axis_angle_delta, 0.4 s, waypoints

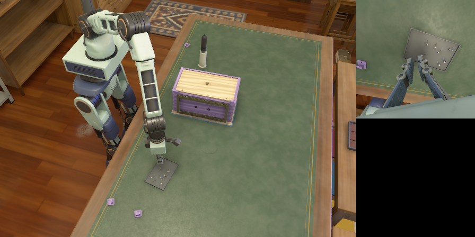R 424 -322 819, -2 7 -100, 40 -91 -8, 14. Base. Camera 738 -1001 2000, -20 60 -77, 95 31 -1

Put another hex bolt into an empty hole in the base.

position: 0.0 -0.1 0.4; rotation: 0.07 -0.06 1.00 28.5; gripper: 1.4
base: 0.0 0.0 0.0
